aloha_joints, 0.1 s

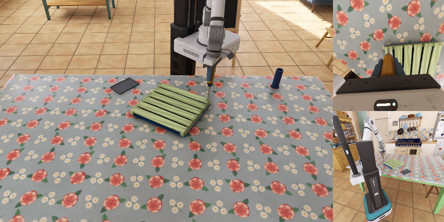R joints 53 22 122 0 36 116, 321 -346 944, 0 0 -100, 21 -98 0, 30. Torso joints 518. Base. Camera 957 -1316 1672, -54 55 -64, 72 69 0
[0.921, 0.389, 2.123, 0.001, 0.634, 2.016, 0.27, 0.518, 0.000, 0.000, 0.000]

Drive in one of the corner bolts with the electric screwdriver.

[0.920, 0.398, 2.126, -0.001, 0.622, 2.019, 0.08, 0.517, 0.000, 0.000, 0.001]
